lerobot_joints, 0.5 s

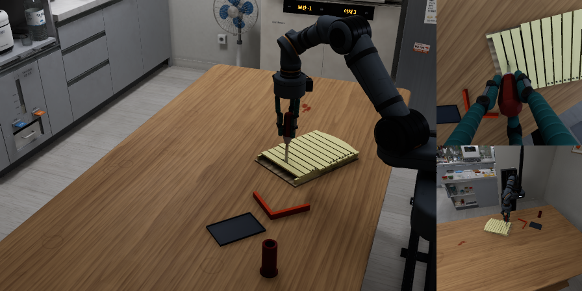R joints -7 40 38 82 -21 71 131, 571 -216 152, -1 -2 -100, -4 -100 2, 32. Torso joints 710. Base. Camera 192 1249 945, 34 -80 -49, -92 -39 -2
{"j1.pos": -6.9, "j2.pos": 39.6, "j3.pos": 37.9, "j4.pos": 81.7, "j5.pos": -20.8, "j6.pos": 70.6, "j7.pos": 131.0, "grip.pos": 25, "t1.pos": 709.9, "forward.pos": 0.0, "left.pos": 0.0, "turn_left.pos": 0.0}

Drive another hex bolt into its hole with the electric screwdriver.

{"j1.pos": -6.6, "j2.pos": 39.1, "j3.pos": 36.7, "j4.pos": 81.4, "j5.pos": -21.5, "j6.pos": 72.7, "j7.pos": 130.4, "grip.pos": 15, "t1.pos": 709.8, "forward.pos": 0.0, "left.pos": 0.2, "turn_left.pos": 0.0}
